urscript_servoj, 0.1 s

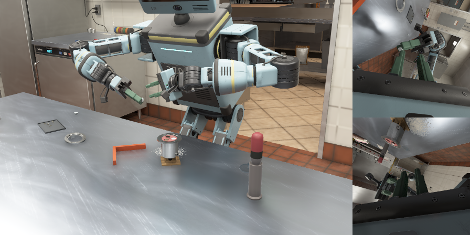R joints 111 45 -96 117 -49 32 82, 413 -3 189, -14 88 -45, -71 -40 -58, 17. L joints 110 61 -89 122 138 -32 32, 430 80 245, 2 -94 -35, 6 -34 94, 28. Torso joints 390. Base. Camera 1439 1007 630, -73 -59 -34, -62 79 -3
servoj([1.9450, 0.7897, -1.6779, 2.0338, -0.8630, 0.5501, 1.4273]) # right
rq_move(215) # right
servoj([1.9256, 1.0683, -1.5498, 2.1375, 2.4142, -0.5629, 0.5672]) # left
rq_move(190) # left
set_torso([0.390])
set_base([0.000, 0.000, 0.0000])

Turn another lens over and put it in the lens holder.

servoj([1.9706, 0.8501, -1.7020, 2.0627, -0.6942, 0.4644, 1.6214]) # right
rq_move(221) # right
servoj([1.9026, 1.0337, -1.5499, 2.1349, 2.4931, -0.4948, 0.4435]) # left
set_torso([0.385])
